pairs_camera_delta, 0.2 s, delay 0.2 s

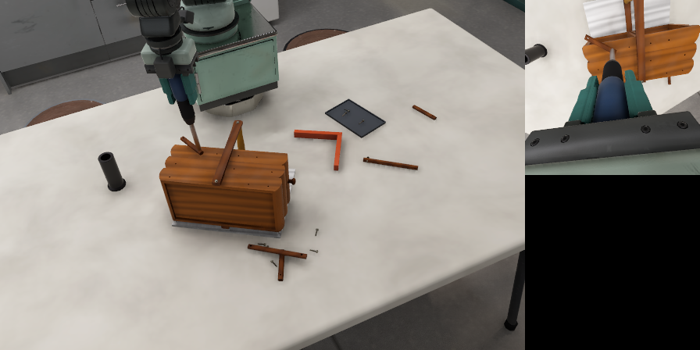R -166 -164 1036, 13 67 73, 98 4 -21, 34. Camera 920, -8 -71 -70

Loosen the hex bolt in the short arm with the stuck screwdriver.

position x=-2 y=+1 z=+1 rotation rx=+1.1 ry=+0.3 rz=-0.4 grip=-33
